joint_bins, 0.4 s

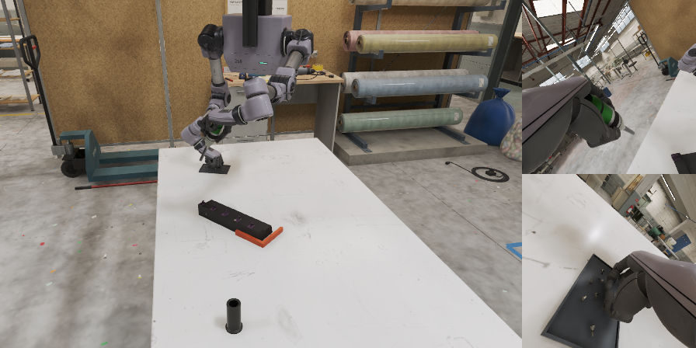R joints -27 2 109 45 -86 -103, 192 -156 6, 6 11 -99, -14 99 10, 0, tips 15 40 108, 21 52 109, 5 44 67, -12 42 59, -27 39 53. L joints 63 -2 44 66 -101 -75, 648 51 382, -6 -46 -89, 8 88 -46, 29, tips 15 -24 124, 22 -68 125, 5 -68 125, -12 -43 56, -28 -40 51. Torso joints 563. Base. Camera 1727 560 831, -85 -26 -45, -30 95 2

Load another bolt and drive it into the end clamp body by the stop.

125 129 142 128 121 136 0 128 127 128 128 128 128 128 128 128 128 128 127 128 129 127 128 128 128 128 128 128 36 128 128 128 128 128 128 128 128 128 128 128 128 128 128 128 128 128 128 128
